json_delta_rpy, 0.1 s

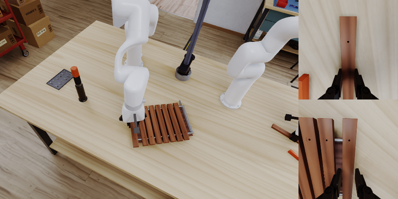R 507 -97 68, 0 0 -100, 61 -80 0, 31. L 156 687 27, 0 0 -100, -97 26 0, 25. Camera 958 134 887, -59 -21 -78, -42 90 8

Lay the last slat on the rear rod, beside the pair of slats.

{"right": {"position": {"x": 1.8, "y": -2.7, "z": -0.8}, "rotation": {"roll": 0.0, "pitch": 0.2, "yaw": 8.4}, "grip": 0.39}, "left": {"position": {"x": -0.1, "y": 0.0, "z": 0.0}, "grip": 0.00}}
